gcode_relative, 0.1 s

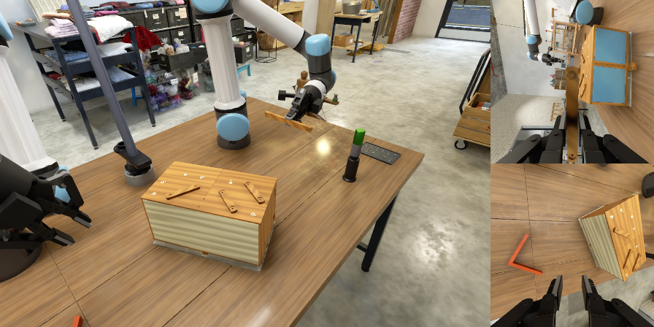R 430 -287 290, 0 40 -91, 0 91 40, 29. L 420 325 260, 19 -97 -13, -14 11 -98, 15. Camera 854 -306 619, -58 58 -57, 72 70 -3

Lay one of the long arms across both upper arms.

T2 G91 G1 X2.1 Y-8.0 Z-0.1 A2.4 B-3.6 C-4.2 S0.0
